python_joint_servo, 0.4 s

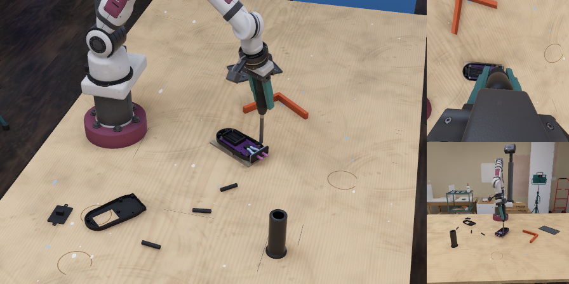R joints 8 23 107 6 54 -94, 410 3 165, 14 23 -96, 86 -52 0, 32. Camera 686 -1460 1160, -21 77 -60, 96 26 -1
arm.servo_j([0.139, 0.402, 1.859, 0.101, 0.937, -1.648])
arm.gripper.move(0.032)

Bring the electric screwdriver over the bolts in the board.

arm.servo_j([0.154, 0.392, 1.885, 0.116, 0.916, -1.667])
arm.gripper.move(0.023)
